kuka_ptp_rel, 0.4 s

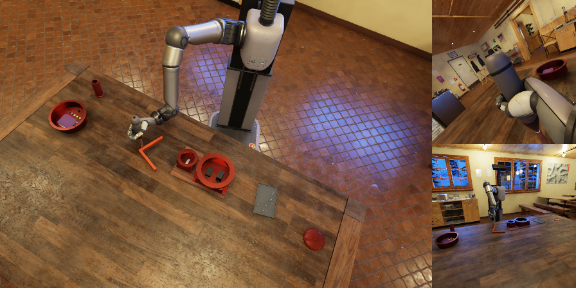R joints 119 40 0 95 11 68 62, 578 -458 192, 98 -12 -18, -12 -99 1, 0, tips 14 39 102, 17 47 104, 3 47 104, -10 45 102. Torso joints 778. Base. Camera 1139 -134 1168, -52 1 -85, -14 98 10

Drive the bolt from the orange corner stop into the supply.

PTP_REL {A1 3.64, A2 -0.32, A3 -1.00, A4 3.09, A5 -2.39, A6 -1.52, A7 -0.33}
